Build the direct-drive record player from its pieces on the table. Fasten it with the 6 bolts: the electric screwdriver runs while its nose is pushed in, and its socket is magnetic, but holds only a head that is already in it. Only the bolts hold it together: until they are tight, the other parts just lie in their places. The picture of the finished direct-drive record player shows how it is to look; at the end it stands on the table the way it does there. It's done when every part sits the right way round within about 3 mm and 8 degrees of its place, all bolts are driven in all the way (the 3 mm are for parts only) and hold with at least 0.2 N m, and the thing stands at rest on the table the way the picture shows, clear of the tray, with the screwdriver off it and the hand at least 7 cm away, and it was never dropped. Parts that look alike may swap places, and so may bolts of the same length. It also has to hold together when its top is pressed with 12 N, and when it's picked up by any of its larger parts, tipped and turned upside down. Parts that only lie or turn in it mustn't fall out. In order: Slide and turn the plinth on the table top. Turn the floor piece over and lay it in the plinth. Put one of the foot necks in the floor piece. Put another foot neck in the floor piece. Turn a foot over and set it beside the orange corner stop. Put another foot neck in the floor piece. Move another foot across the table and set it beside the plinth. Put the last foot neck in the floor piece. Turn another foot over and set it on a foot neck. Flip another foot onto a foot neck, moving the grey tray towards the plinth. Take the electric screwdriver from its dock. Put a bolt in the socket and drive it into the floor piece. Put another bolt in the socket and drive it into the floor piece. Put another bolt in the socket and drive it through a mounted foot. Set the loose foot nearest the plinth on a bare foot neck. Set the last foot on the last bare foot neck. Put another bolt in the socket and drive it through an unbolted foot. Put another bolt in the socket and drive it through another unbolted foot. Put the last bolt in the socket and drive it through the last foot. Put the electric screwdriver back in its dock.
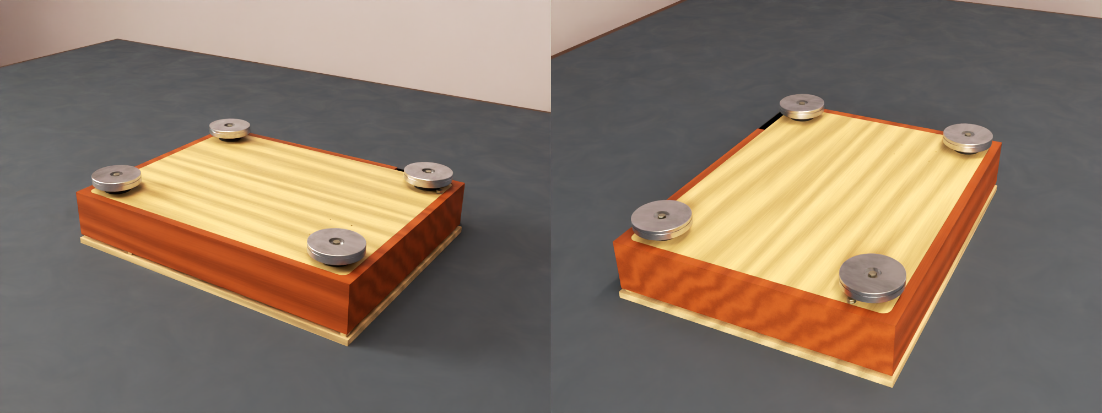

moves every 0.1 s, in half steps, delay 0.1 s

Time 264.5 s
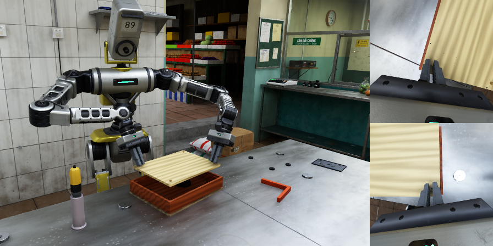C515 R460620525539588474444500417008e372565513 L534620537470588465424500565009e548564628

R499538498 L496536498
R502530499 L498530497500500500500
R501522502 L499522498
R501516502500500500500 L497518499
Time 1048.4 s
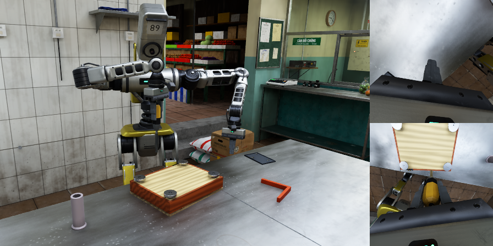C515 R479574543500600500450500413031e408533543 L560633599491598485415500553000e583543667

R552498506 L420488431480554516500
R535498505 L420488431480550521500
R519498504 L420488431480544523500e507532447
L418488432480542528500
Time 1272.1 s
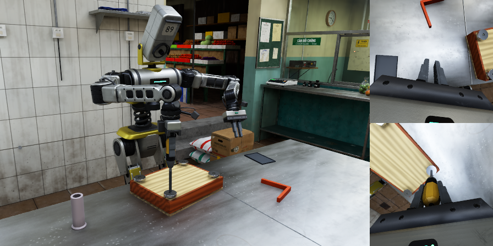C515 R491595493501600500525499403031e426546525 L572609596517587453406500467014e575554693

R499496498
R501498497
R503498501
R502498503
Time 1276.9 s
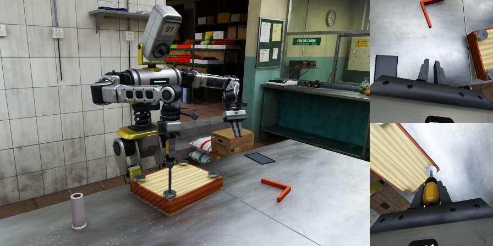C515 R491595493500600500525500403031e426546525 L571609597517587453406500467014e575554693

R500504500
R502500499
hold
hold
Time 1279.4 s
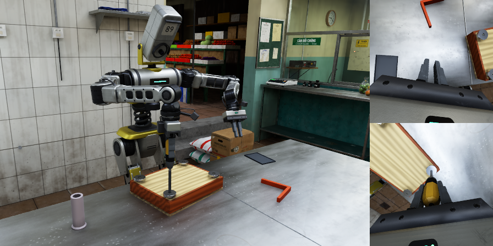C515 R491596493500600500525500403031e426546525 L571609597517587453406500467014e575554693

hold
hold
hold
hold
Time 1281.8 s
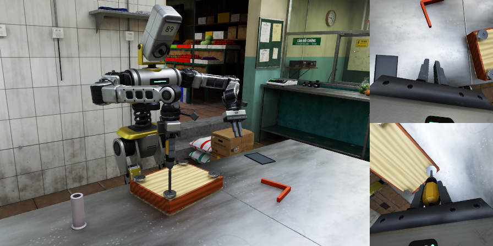C515 R491596493500600500525500403031e426546525 L571609597517587453406500467014e575554693

hold
R502516499
hold
hold
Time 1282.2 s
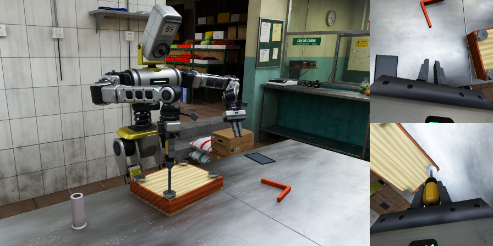C515 R491596493500600499525499403031e426546525 L571609597517587453406500467014e575554693

hold
hold
hold
hold
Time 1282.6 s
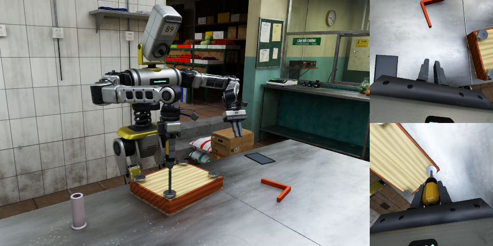C515 R491596493500600500525500403031e426546525 L571609597517587453406500467014e575554693

hold
hold
hold
hold
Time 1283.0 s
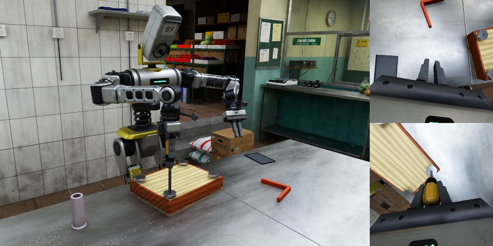C515 R491596493501600500525500403031e426546525 L571609597517587453406500467014e575554693

R502514499
hold
hold
hold
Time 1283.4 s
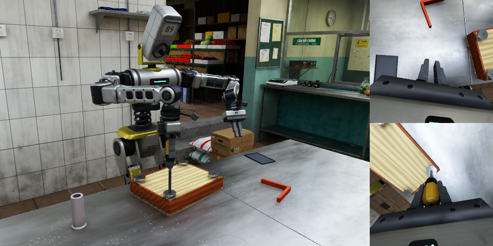C515 R491596494501600500525500403031e426546525 L571609597517587453406500467014e575554693

hold
hold
hold
hold
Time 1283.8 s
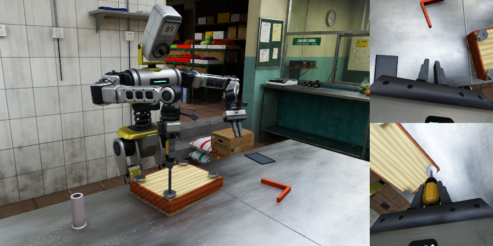C515 R491596494501600500525500403031e426546525 L571609597517587453406500467014e575554693

hold
hold
hold
hold
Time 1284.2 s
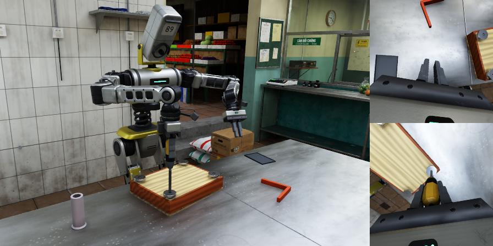C515 R491596493500600500525500403031e426546525 L571609597517587453406500467014e575554693

hold
hold
hold
hold
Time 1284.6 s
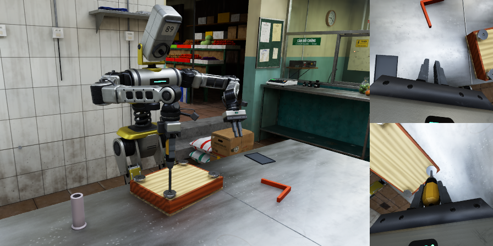C515 R491596494500600500525500403031e426546525 L571609597517587453406500467014e575554693

hold
hold
hold
hold
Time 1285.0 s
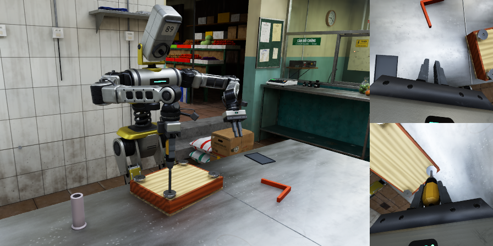C515 R491596493501600500525500403031e426546525 L571609597517587453406500467014e575554693

hold
hold
hold
hold
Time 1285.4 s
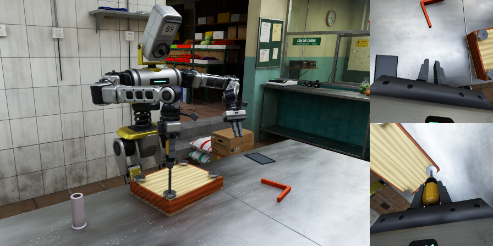C515 R491596494501600500525500403031e426546525 L571609597517587453406500467014e575554693

hold
hold
hold
hold
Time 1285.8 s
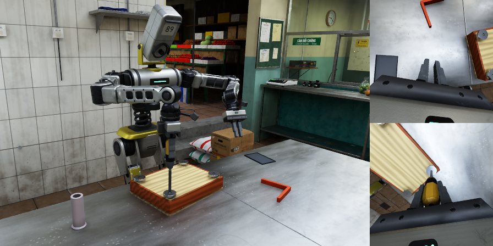C515 R491596494500600500525500403031e426546525 L571609597517587453406500467014e575554693

hold
hold
hold
hold
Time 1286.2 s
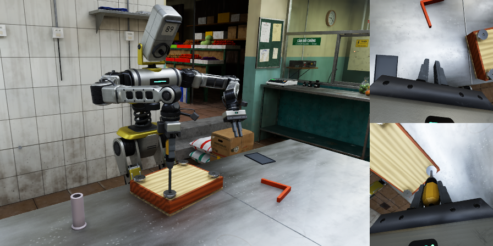C515 R491596494501600500525500403031e426546525 L571609597517587453406500467014e575554693

hold
hold
hold
hold
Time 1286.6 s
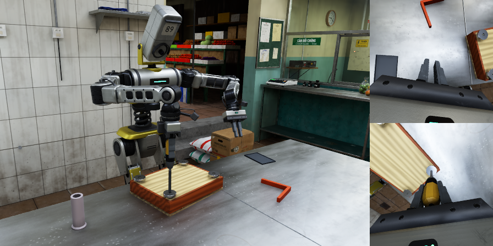C515 R491596494501600500525500403031e426546525 L571609597517587453406500467014e575554693

hold
hold
hold
R499516498
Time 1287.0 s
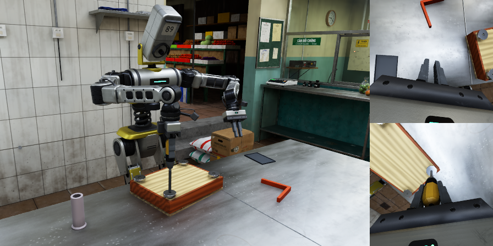C515 R491596494501600500525500403031e426546525 L571609597517587453406500467014e575554693

hold
hold
hold
hold
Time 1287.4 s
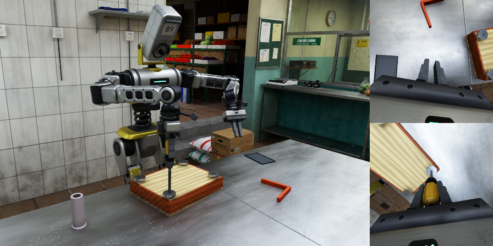C515 R491596493500600499525499403031e426546525 L571609597517587453406500467014e575554693

hold
hold
R502516499
hold
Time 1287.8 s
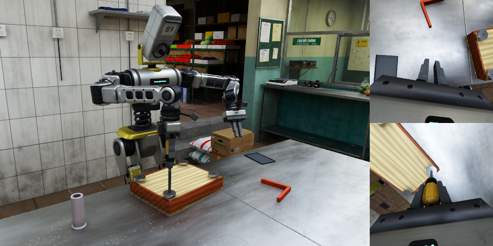C515 R491596493501600500525499403030e426546525 L571609597517587453406500467014e575554693

hold
hold
hold
hold
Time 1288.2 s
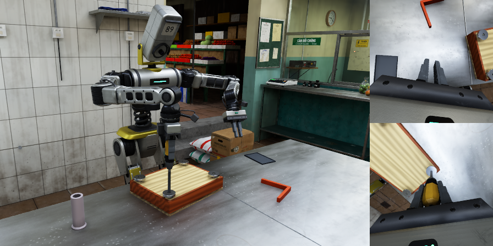C515 R491597493500600502526502404031e426547525 L571609596517587453406500467014e575554693

hold
hold
hold
hold
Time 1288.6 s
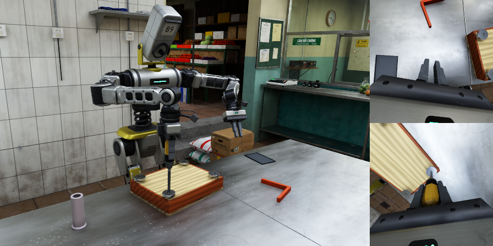C515 R491597493500600501527501404033e426547525 L572609596517587453406500467014e575554693

hold
hold
hold
hold
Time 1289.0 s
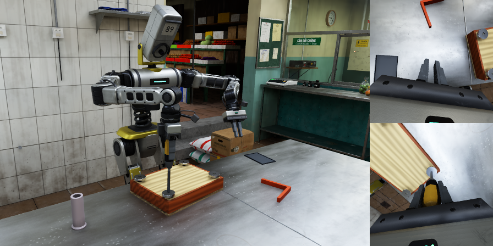C515 R491597493500600501526501403033e426547525 L572609596517587453406500467014e575554693

hold
hold
hold
hold
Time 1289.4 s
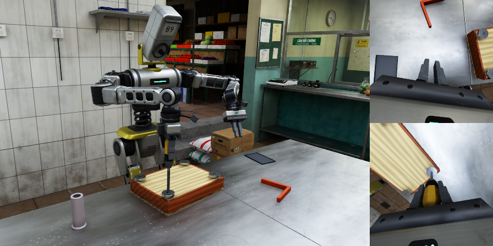C515 R490597493500600500525500403033e426547525 L571609597517587453406500467014e575554693

hold
hold
hold
hold
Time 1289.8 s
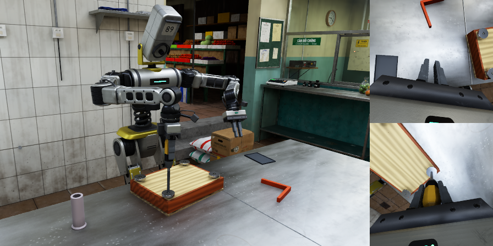C515 R491597493500600500525500403033e426547525 L571609597517587453406500467014e575554693

hold
hold
hold
hold
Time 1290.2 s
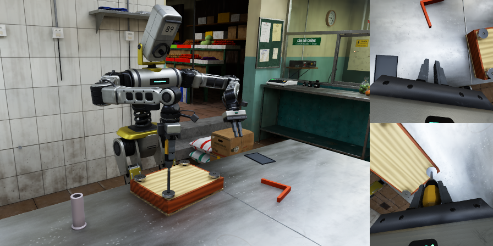C515 R491597493501600500525500403033e426547525 L572609597517587453406500467014e575554693

hold
hold
hold
hold
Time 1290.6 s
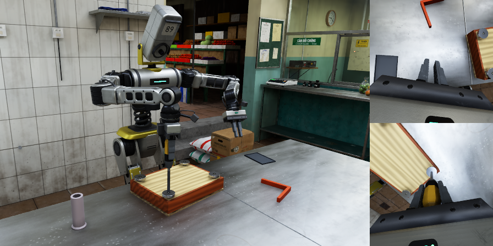C515 R491597493500600500525500403033e426547525 L572609597517587453406500467014e575554693

hold
hold
hold
hold
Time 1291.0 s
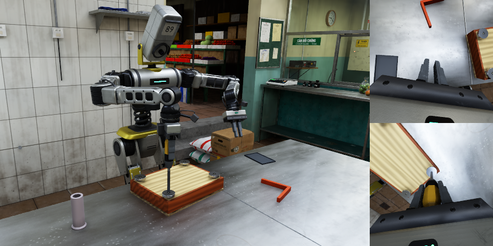C515 R491597493500600500525500403033e426547525 L572609597517587453406500467014e575554693

hold
hold
hold
hold
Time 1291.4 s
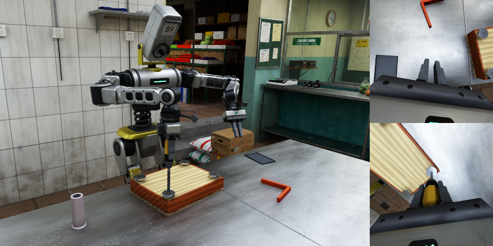C515 R491597493500600500525500403033e426547525 L572609597517587453406500467014e575554693

hold
hold
hold
hold
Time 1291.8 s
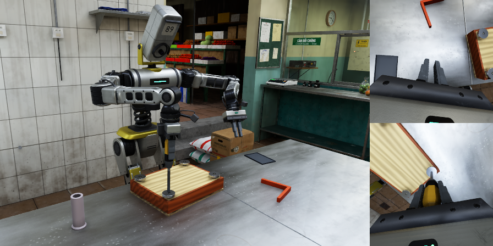C515 R491597493500600500525500403033e426547525 L572609597517587453406500467014e575554693

hold
hold
hold
hold
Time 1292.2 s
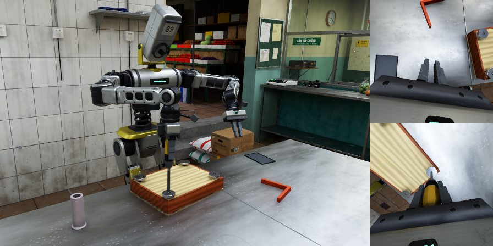C515 R491597493500600500525500403033e426547525 L572609597517587453406500467014e575554693

hold
hold
hold
hold
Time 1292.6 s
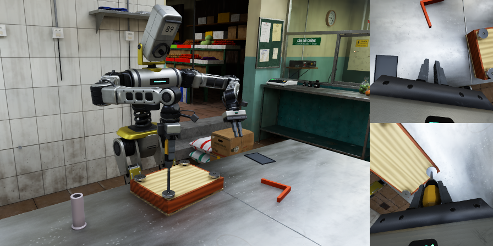C515 R491597493500600500525500403033e426547525 L572609597517587453406500467014e575554693

hold
hold
hold
hold
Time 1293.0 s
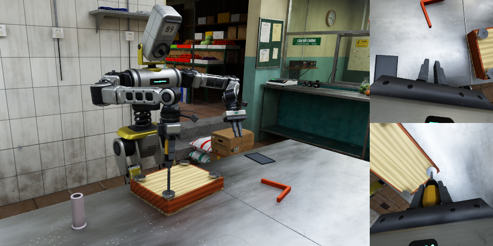C515 R491597493500600500525500403033e426547525 L572609597517587453406500467014e575554693

hold
hold
hold
hold
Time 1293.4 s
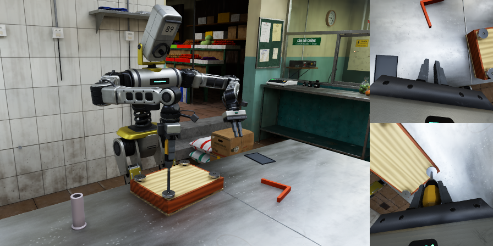C515 R491597493500600500525500403033e426547525 L572609597517587453406500467014e575554693

hold
hold
hold
hold
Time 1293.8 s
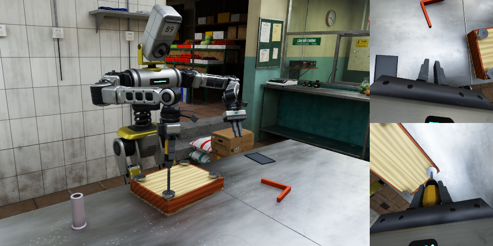C515 R491597493500600500525500403033e426547525 L572609597517587453406500467014e575554693

hold
hold
hold
hold
